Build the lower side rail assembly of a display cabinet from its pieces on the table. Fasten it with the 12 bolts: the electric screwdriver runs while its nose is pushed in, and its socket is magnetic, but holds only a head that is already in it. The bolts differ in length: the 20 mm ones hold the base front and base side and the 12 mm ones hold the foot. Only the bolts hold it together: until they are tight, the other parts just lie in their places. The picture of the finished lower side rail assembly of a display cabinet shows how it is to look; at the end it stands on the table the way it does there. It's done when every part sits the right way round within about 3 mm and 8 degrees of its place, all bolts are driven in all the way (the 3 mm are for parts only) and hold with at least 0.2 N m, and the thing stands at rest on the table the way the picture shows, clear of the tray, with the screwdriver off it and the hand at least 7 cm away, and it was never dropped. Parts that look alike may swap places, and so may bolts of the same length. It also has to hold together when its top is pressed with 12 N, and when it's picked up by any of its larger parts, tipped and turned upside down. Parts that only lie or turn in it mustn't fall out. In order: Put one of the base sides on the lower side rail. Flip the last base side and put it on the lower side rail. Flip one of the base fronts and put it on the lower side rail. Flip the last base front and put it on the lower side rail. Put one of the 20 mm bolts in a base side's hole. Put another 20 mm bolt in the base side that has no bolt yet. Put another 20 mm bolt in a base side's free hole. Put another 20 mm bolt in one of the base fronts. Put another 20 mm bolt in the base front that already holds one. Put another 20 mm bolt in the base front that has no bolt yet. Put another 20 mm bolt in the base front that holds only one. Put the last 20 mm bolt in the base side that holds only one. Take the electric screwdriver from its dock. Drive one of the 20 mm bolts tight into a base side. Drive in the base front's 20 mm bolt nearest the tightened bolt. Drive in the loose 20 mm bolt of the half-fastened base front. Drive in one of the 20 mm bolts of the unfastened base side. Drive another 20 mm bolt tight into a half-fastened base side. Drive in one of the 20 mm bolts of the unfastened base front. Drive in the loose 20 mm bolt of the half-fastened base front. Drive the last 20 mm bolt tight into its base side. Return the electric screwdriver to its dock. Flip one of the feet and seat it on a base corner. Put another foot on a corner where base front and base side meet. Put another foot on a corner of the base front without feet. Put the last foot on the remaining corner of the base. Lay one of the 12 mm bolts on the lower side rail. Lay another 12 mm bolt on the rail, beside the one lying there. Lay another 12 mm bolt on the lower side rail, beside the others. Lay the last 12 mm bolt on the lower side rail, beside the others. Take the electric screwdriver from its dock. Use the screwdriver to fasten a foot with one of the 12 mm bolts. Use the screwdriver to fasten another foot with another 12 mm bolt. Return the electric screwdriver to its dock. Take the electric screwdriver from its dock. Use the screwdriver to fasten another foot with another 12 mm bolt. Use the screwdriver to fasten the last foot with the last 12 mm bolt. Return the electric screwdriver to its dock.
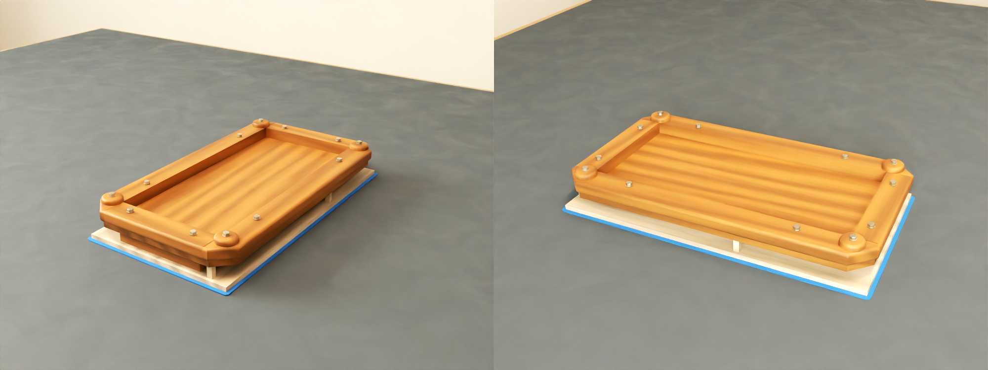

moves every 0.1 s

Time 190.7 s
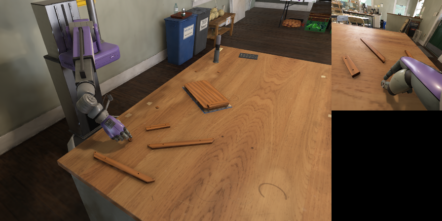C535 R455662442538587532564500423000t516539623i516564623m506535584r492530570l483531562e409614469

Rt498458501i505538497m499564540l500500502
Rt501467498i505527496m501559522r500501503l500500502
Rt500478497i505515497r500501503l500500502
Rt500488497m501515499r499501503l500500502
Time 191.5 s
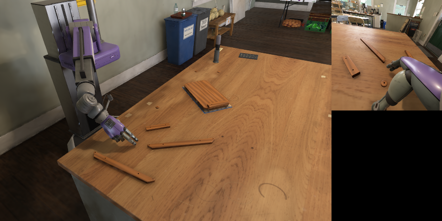C535 R455661442538587532564500423093t515491622i524603619m506604623r491531579l482532570e410614469

R513480509496506505500t501511502i500495502m500495501r500500497l500500499
R526477518494511510500t501524502i499490503m500489501r500499496l501499497
R538481524492515515500t501523501i499490503m500488501r500499496l501499496
R545488528491517517500t501531497i499485503m500483500r500499496l501499496
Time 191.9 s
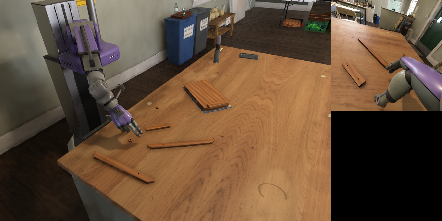C535 R465654447529593521553502415068t516511624i523594622m506594624r491531576l483532567e422604482

R547497528490517518500t502529493i499482502m500481498r500499496l501499496
R545507527491517518500t502525492i499481501m500482496r500499496l501500496
R541513525493516516500t501516493i500483499m500485496r500499496l501500496
R534515520494513513500i500488498m500489497r500499496l501500496
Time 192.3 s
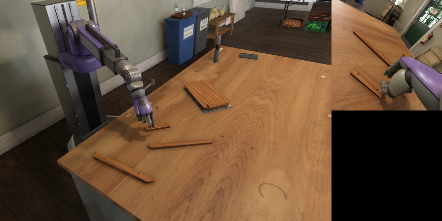C535 R480655456511599506534502406020t518540617i522574624m506574621r491530572l483531562e450602500

R525512515496509510500t501510495i500486496m500487497r500499496l501500496
R512506508t498480506i501505500m500503503r500500499l500500501
R503502503499501502500t497475508i501510501m500509504r500502508l499501508
hold
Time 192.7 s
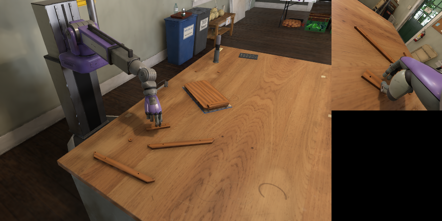C535 R488659461500600501523501403023t516532620i523569622m506569622r491529571l483531561e461605505

R500499500500500500500
Rr500501502l499501506
hold
hold
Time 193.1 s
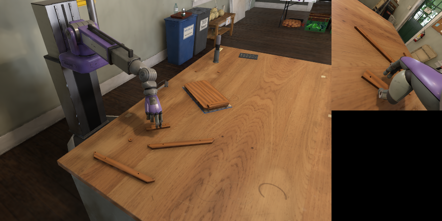C535 R489659461500600501523501403038t515521622i523574623m506574623r491531578l482532569e461605505

hold
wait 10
R499501500
R500507500
R500513500501500500500
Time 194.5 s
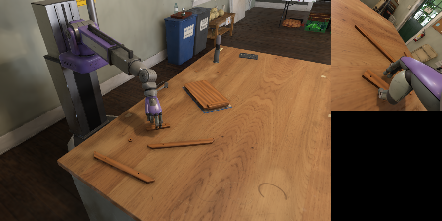C535 R489661461500600501523501403038t515521622i523574623m506574623r491531578l482532570e461606505

R500514501
R500511500
hold
R499501500
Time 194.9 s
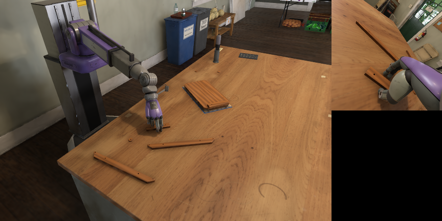C535 R489665461500600501523501403038t515521622i523574623m506574623r491531578l482532570e462610505

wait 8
R499500500
R499501500
Rt500502500m500498500
Rt500505500i500497500m500495500
Rt500506500i500496500
Rt500505500m500494500
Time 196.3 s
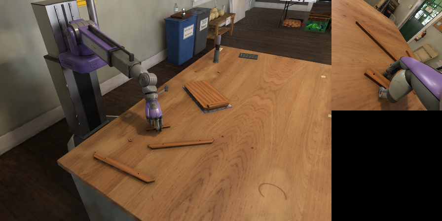C535 R489665461500600501524501403032t515525622i523571623m506571623r491531578l482532570e461610505

Rt500505500i500496500m500494500
Rt500505500i500496500m500494500
Rm500494499
Rt500500499i500496500m500493499
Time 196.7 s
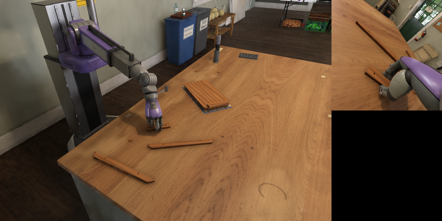C535 R489665461500600501524501403023t515529623i523567623m506567624r491531578l482532570e461610505

R500500501t501504499i500499500m500497499
Rt501509497i500498499m500496498r500499496l501500497
Rt501511497l502499496
R499500500i500497499r500499496
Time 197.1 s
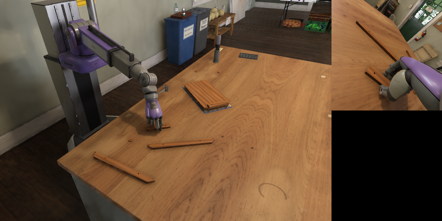C535 R489665462500600501524501403022t515529622i523567623m506566623r492531577l482532569e462610505

R499500500m500495499r500499496l502499496
Rr500499496l501499496
Rr500499496l501499496
Rr500499496l501499496
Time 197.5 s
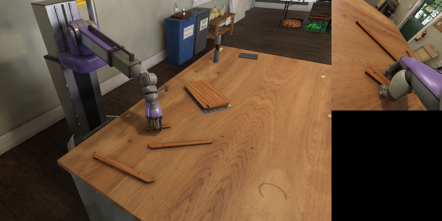C535 R489665462500600501524501403022t515530622i524567622m506566623r492529571l483530562e461610505

Ri499496500r500499496l501500497
R500499500r500499496
R500490502500499500500r500499496l500501499
R502478505500496500500r500500496l500501499
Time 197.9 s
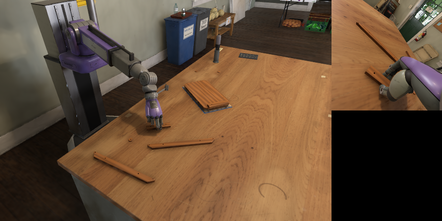C535 R489663462500600501525501403022t515530622i523567623m507566623r492528567l483530559e461609505

R508472516500487499500l500501499
R514473528500477499500
R518477535500470500500t500508498r500501497
R520478537501467500500
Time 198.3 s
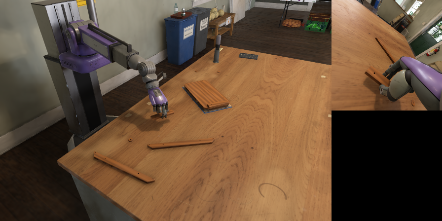C535 R495653473499600501555501416022t515530622i523567623m506566623r492529565l483531558e459600511

R520481537501467500500
R520483538501466499500
R520486538501466499500
R519488538501466499500
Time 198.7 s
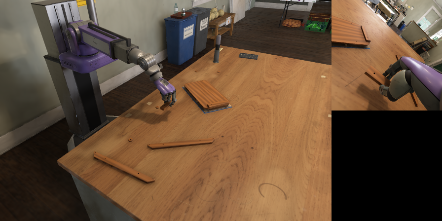C535 R503647489498600500587502450022t515530622i523567623m506566623r492529565l483531557e459595516

R519492538501466500500
R520495538501467500500
R521497538501467499500
R520499537502466499500
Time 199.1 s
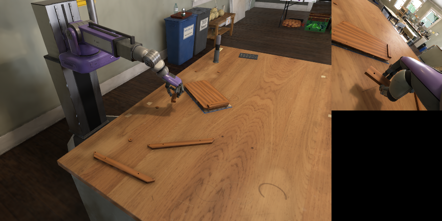C535 R512645504498600499600502494022t515530622i523567623m506566623r492529565l483531557e464593518

R520500538502466500500
R520500537501466500500
R519499537501467500500
R520500537501467500500
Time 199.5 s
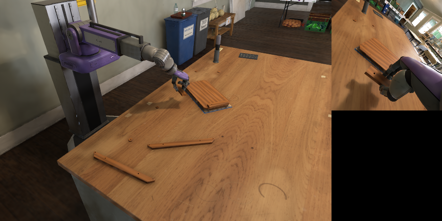C535 R520645519498600499591502541022t515530622i523567623m506566623r492529565l483531557e475593520

R520500538502466500500
R520500538502466500500
R520500538501467500500
R520501538501467500500
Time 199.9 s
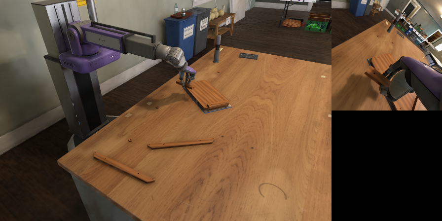C535 R528645535499600498563502578022t515530622i523567623m506566623r492529565l483531557e491593524

R520503539501466500500
R519506538501467500500
R519508537501467500500
R519508535501468500500
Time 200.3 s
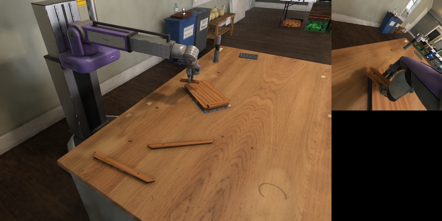C535 R537648551500600498520502598022t515530622i523567623m506566623r492529565l483531557e509595532

R513505524501479500500t500508498
hold
hold
hold
